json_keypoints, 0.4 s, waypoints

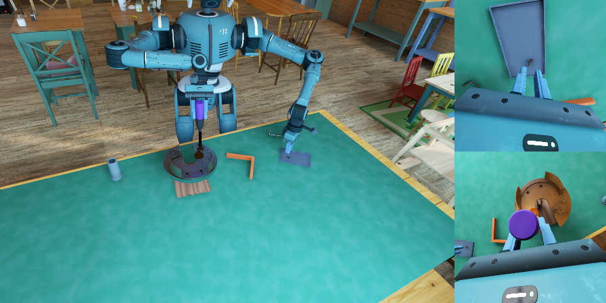R 465 -81 264, 57 -5 -82, -9 -100 0, 35. L 475 339 56, 0 0 -100, 73 -68 0, 17. Base. Camera 1368 -167 876, -73 17 -66, 18 98 6
{"right": {"points": [395.9, -75.3, 362.3, 467.3, -54.0, 264.4, 462.4, -108.4, 264.2]}, "left": {"points": [475.3, 338.8, 176.1, 489.0, 326.2, 56.1, 461.8, 351.5, 56.1]}, "base": [0.0, 0.0, 0.000]}

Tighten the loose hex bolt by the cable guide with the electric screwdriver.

{"right": {"points": [396.1, -75.2, 358.5, 465.8, -70.9, 260.4, 463.9, -91.5, 260.3]}, "left": {"points": [475.5, 338.7, 176.0, 489.3, 326.2, 56.0, 462.1, 351.5, 56.0]}}
